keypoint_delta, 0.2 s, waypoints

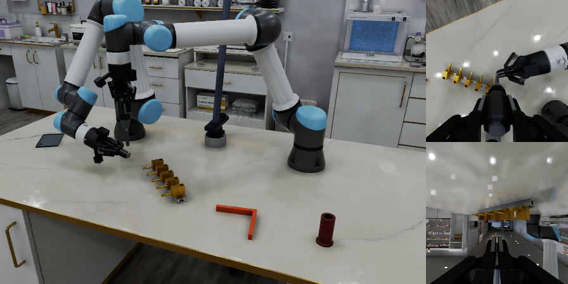R -328 575 1232, 89 31 -34, 36 0 93, 3. L -309 388 1222, 0 100 0, -75 0 66, 34. Camera 674, 0 39 92, 100 -1 0

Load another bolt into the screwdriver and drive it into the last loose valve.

R500500500502500504499500496 L501507500525499477475499523
